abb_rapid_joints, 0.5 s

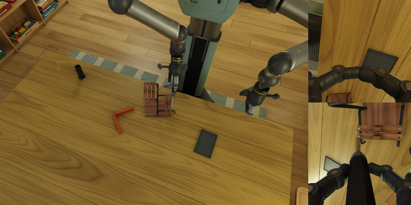R joints 99 14 -122 127 -60 -34 -5, 423 -27 210, 38 14 -92, -85 -34 -40, 21, tips 0 -21 144, 23 77 145, 0 18 145, -23 78 145. L joints 93 64 -99 114 -83 -2 -30, 453 341 262, -1 0 -100, 98 19 -1, 0, tips 0 6 128, 23 -90 139, 0 -5 130, -23 -80 144. Torso joints 851. Base. Camera 1106 123 1143, -50 -20 -85, -37 93 0
T_ROB_R: MoveAbsJ [98.6,14.0,-121.6,126.7,-59.8,-34.0,-4.6], vmax, fine, tool0;
T_ROB_R: g_MoveTo 21.4;
T_ROB_R: Set_thumb [0.0,-21.3,144.3];
T_ROB_R: Set_index [23.0,77.1,145.2];
T_ROB_R: Set_middle [0.0,17.8,145.2];
T_ROB_R: Set_ring [-23.0,77.5,145.0];
T_ROB_L: MoveAbsJ [92.7,64.3,-99.4,114.2,-83.1,-1.6,-29.5], vmax, fine, tool0;
T_ROB_L: g_MoveTo 0.0;
T_ROB_L: Set_thumb [0.0,6.3,127.7];
T_ROB_L: Set_index [23.0,-90.1,139.3];
T_ROB_L: Set_middle [0.0,-5.0,129.9];
T_ROB_L: Set_ring [-23.0,-80.4,143.8];
Set_torso [851.4];
Set_base [0.0,0.0,0.0];

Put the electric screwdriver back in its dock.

T_ROB_R: MoveAbsJ [107.5,14.3,-109.4,125.7,-65.2,-8.0,2.2], vmax, fine, tool0;
T_ROB_R: g_MoveTo 6.7;
T_ROB_R: Set_thumb [0.0,-2.4,137.2];
T_ROB_R: Set_middle [0.0,-11.6,130.9];
T_ROB_R: Set_ring [-23.0,78.1,145.3];
T_ROB_L: MoveAbsJ [92.4,64.3,-99.5,114.1,-82.8,-1.9,-29.6], vmax, fine, tool0;
T_ROB_L: Set_thumb [0.0,4.6,127.1];
T_ROB_L: Set_middle [0.0,-1.2,127.8];
T_ROB_L: Set_ring [-23.0,-80.7,143.7];
Set_torso [853.9];
Set_base [0.1,-0.1,0.0];
